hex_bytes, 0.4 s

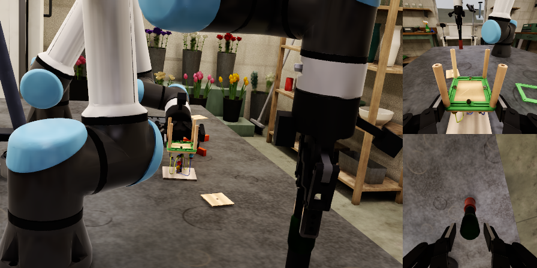R 155 233 550, 0 100 0, -7 0 -100, 50. L -21 358 1219, 11 26 -96, -99 0 -11, 74. Camera 439, 3 26 97, 100 -10 0

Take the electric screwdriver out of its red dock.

8057FE9228008008006A88008008008008008003F0
